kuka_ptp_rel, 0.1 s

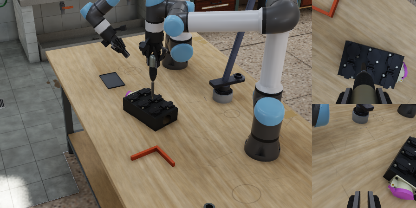R joints -16 2 111 72 71 8, 408 -298 954, -50 50 -71, 57 80 16, 10. L joints 35 1 95 97 91 68, 399 27 1064, 2 1 -100, 55 -84 1, 34. Camera 1084 1538 1946, -35 -76 -55, -91 41 2

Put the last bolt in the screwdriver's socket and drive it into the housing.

R: PTP_REL {A1 -0.20, A2 -2.09, A3 -0.25, A4 1.59, A5 1.70, A6 0.10}
L: PTP_REL {A1 -2.32, A2 -1.27, A3 1.67, A4 0.39, A5 -0.07, A6 -3.66}
L: GRIP(24.1)
